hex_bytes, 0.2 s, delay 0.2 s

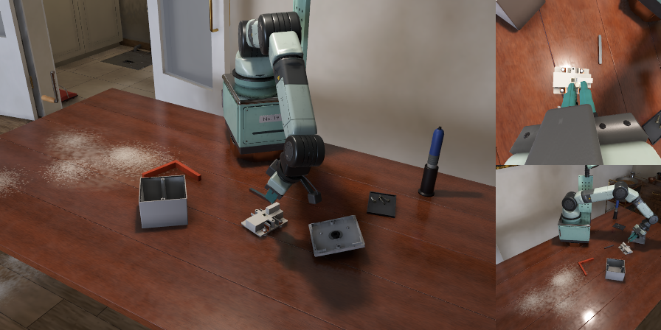R 71 710 1106, -26 83 49, 58 -27 77, 11. Camera 820, 0 49 87, 100 -1 0

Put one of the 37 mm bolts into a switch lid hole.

76F7DF86687284290FFFF
